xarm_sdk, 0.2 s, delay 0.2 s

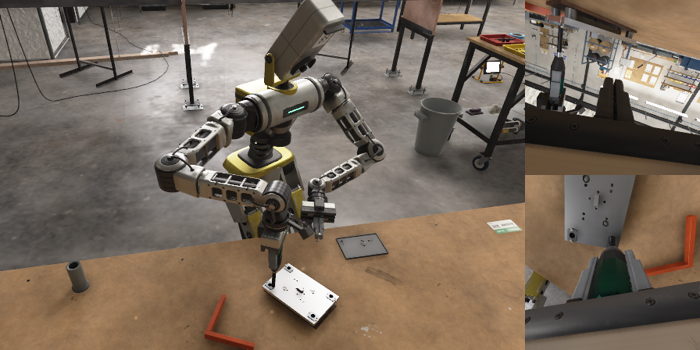R 421 -365 150, 2 1 -100, 53 -85 1, 35. L 393 -152 91, 70 -70 -12, 70 71 -3, 2. Base. Camera 944 -883 925, -62 55 -57, 65 76 2
right.set_servo_cartesian([420.9, -364.8, 150.1, 179.7, -1.3, 31.9])
right.set_gripper_position(267)
left.set_servo_cartesian([393.0, -151.7, 90.9, -167.9, 83.0, 147.5])
left.set_gripper_position(13)
base.move(0.0, 0.0, 0.0)

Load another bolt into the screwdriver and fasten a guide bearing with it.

right.set_servo_cartesian([420.9, -364.8, 146.1, 179.9, -1.1, 31.9])
right.set_gripper_position(193)
left.set_servo_cartesian([392.2, -152.5, 91.0, -180.3, 83.7, 134.6])
left.set_gripper_position(0)
